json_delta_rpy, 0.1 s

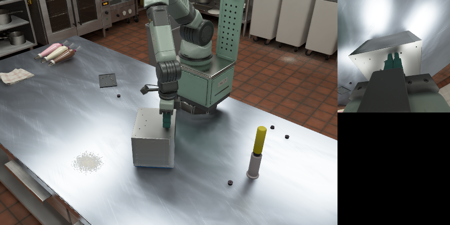R 397 139 165, 1 -2 -100, 81 58 0, 6. Camera 1136 790 892, -62 -54 -57, -66 75 0

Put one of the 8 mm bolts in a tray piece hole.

{"arm": {"position": {"x": -1.0, "y": -1.7, "z": -0.1}, "rotation": {"roll": 0.0, "pitch": -0.2, "yaw": 11.2}, "grip": 0.00}}
